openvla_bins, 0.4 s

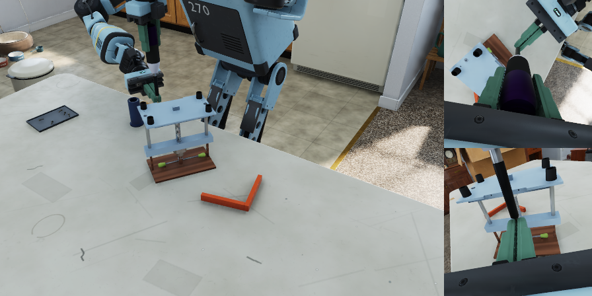R -194 -148 1234, 48 63 -61, -88 29 -38, 1. L -191 -281 1128, 1 81 59, 50 -51 70, 37. Base. Camera 762, -1 -81 -58

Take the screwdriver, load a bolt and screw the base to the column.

128 128 128 128 128 128 0 127 124 125 128 128 128 2 128 128 128
